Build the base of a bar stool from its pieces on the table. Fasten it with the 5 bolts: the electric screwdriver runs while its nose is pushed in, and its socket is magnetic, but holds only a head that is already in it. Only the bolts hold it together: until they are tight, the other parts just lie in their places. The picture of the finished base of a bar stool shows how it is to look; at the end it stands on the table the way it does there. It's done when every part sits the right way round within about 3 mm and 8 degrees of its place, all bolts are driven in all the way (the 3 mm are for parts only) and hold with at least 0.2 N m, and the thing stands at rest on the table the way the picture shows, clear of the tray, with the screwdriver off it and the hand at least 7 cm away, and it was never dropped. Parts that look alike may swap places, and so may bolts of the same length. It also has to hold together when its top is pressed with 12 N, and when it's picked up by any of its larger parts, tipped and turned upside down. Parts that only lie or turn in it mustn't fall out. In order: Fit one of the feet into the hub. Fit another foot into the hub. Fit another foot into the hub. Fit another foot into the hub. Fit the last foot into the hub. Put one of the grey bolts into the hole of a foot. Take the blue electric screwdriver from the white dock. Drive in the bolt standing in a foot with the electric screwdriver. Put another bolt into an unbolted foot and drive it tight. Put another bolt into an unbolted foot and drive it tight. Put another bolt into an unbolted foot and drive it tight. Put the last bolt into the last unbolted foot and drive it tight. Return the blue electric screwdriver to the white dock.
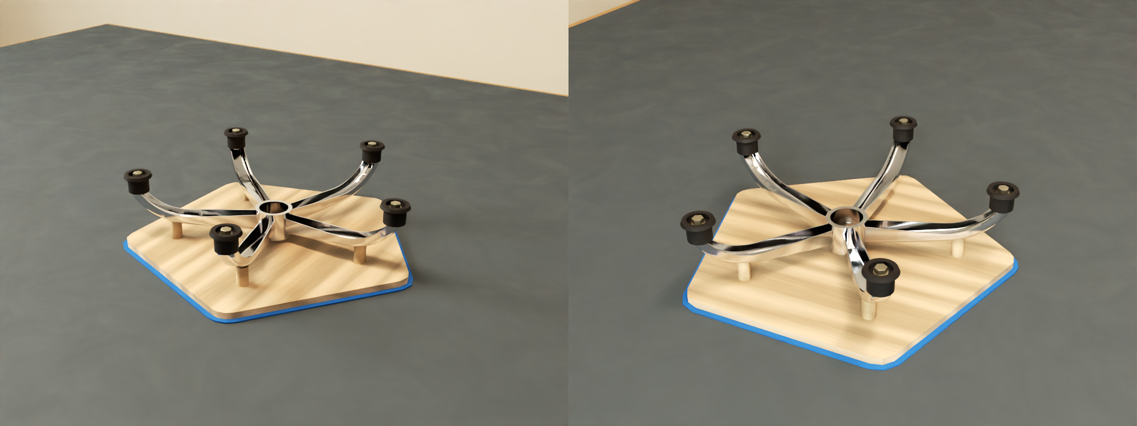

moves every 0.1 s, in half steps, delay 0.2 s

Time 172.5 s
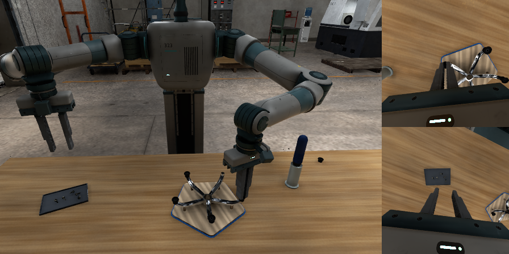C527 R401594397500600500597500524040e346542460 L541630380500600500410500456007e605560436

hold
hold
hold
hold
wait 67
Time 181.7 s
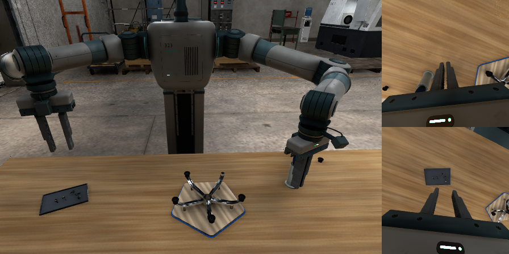C527 R401594397500600500597500524040e346542460 L589623383499600500413499451007e632553457

L630498520500494500533
L611498557500494500500
L589498591
L565500617498496498500
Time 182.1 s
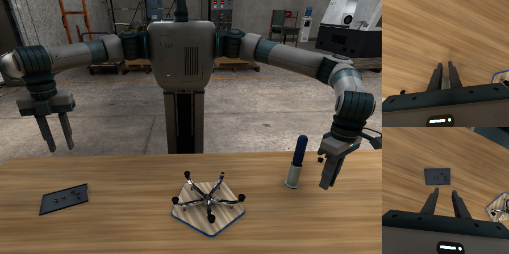C527 R401594397500600500597500524040e346542460 L611623385499600501415500448040e639551465

L550500629500494498500
L540502633500494500500
L538502634
L536502634502496502500
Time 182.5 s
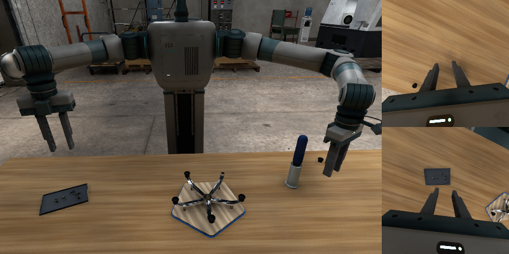C527 R401593397500600500597500524040e346542460 L621623404500600500416500446040e650548485

L538500632502496500500
L538500628502494500500
L541504619
L537516600500496502500
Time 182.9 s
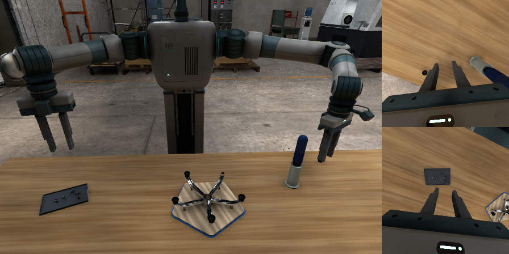C527 R401594397500600500597500524040e346542460 L627623426500600500417500444040e657542505

L535528578500496502500
L533542558
L532552540
L532558530
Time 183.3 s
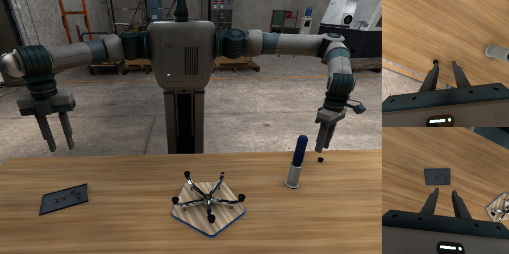C527 R401594397500600500597500524040e346542460 L633627440500600499419499442040e659537519

L528556524
L524544518500498498500
L518530514
L510516508
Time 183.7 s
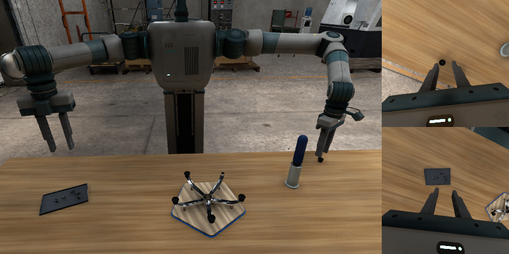C527 R401594397500600500597500524040e346542460 L638637445499600500419500442040e659537521

L504506504500500500500
L500500502
hold
hold
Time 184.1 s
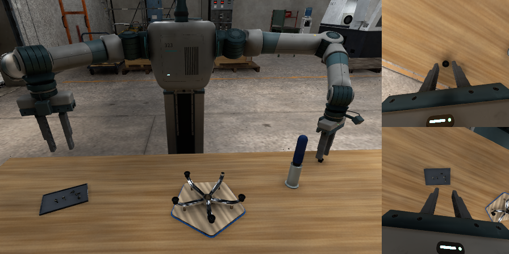C527 R401594397500600500597500524040e346542460 L640639445500600500419500441040e659537521

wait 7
L500498502500500500490
L498506502
L498518500
L496526500
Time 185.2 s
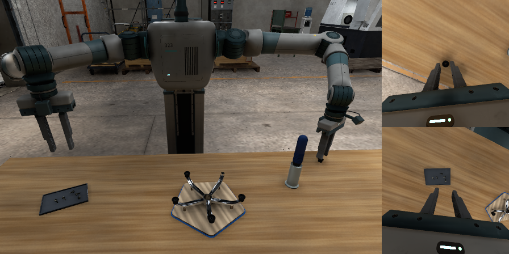C527 R401594397500600500597500524040e346542460 L639640445500600500419500441030e659537521

L498528500
L498522502
hold
hold
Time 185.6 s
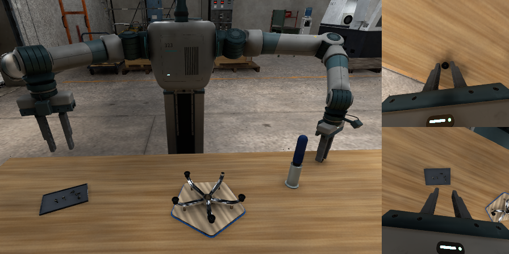C527 R401594397500600500597500524040e346542460 L639644445500600500419500441030e659539519

hold
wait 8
L498498500500500500480
hold
hold
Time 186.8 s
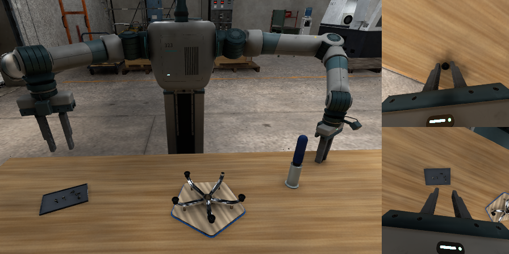C527 R401594397500600500597500524040e346542460 L639645445500600500419500441030e659539519

L500498502
hold
L494484500
L486462498
L472432494500498500500
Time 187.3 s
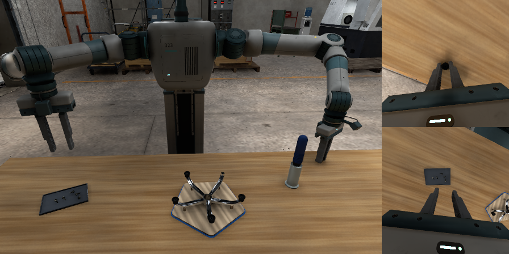C527 R401594397500600500597500524040e346542460 L639644445500600500419500441022e659539519

L458408491
L438404491500496500500
L414414495500496500500
L392438499500496500500
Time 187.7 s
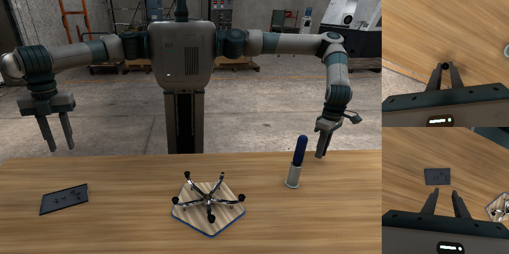C527 R401594397500600500597500524040e346542460 L633632444500600500420500440022e659537520

L374462504500496500500
L366482502500494502500
L364492496e487536416
L366498484500494502500
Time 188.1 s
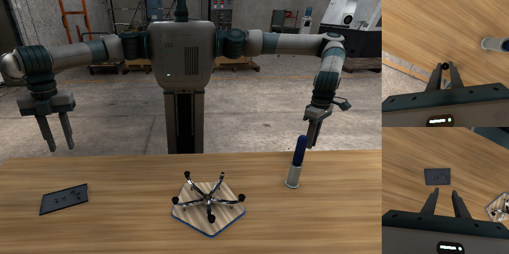C527 R401594397500600500597500524040e346542460 L614624443500600500422500438022e658539514

L368500472500494500500
L372502460500494500500
L377500452500494500500
L381500445e442544365
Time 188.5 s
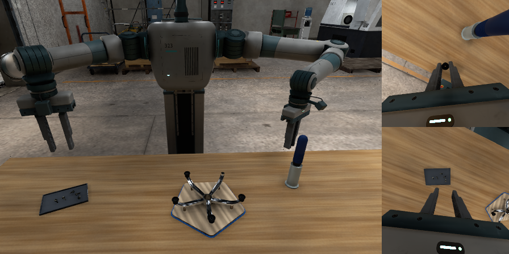C527 R401594397500600500597500524040e346542460 L595624440500600500424500436022e655547497

L383498443500494502500
L383500441
L383498441500494502500
L381496441498494500500
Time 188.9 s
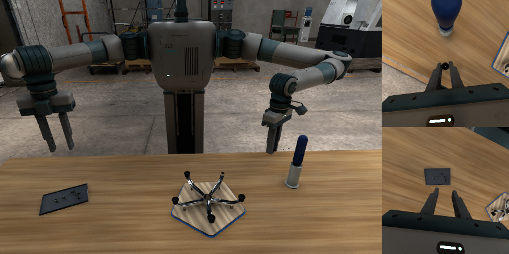C527 R401594397500600500597500524040e346542460 L575624431500600500426500433022e645554475

L379494443498494500500
L381494447498494500500
L385496447
L399500453498496500500e411512419
